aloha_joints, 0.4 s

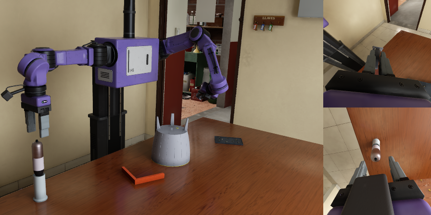R joints 89 94 94 61 52 113 20, 348 -740 253, 0 0 -100, 100 2 0, 62. L joints 115 1 27 78 23 -141 28, 403 198 238, -75 49 -45, 66 60 -45, 15. Torso joints 792. Base. Camera 1288 -1297 619, -59 77 -26, 79 62 4
[2.012, 0.026, 0.473, 1.359, 0.396, -2.453, 0.486, 0.16, 1.549, 1.634, 1.637, 1.070, 0.909, 1.969, 0.340, 0.66, 0.792, 0.000, 0.000, 0.000]

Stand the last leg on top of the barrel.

[2.037, 0.067, 0.721, 1.396, 0.115, -2.288, 0.302, 0.13, 1.549, 1.634, 1.637, 1.070, 0.909, 1.968, 0.341, 0.66, 0.792, 0.000, 0.000, 0.000]
